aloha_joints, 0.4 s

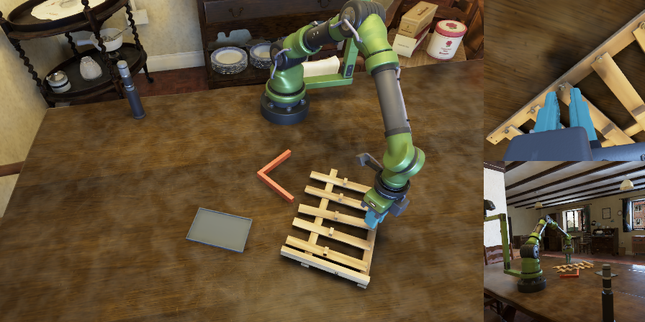R joints -25 46 -20 80 -1 67 -46, 497 108 805, 0 0 -100, 49 -87 0, 15. Camera 884 -242 1508, -66 6 -74, 14 99 -4
[-0.432, 0.809, -0.347, 1.393, -0.014, 1.163, -0.807, 0.16]

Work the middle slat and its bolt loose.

[-0.435, 0.814, -0.349, 1.396, -0.008, 1.154, -0.807, 0.16]
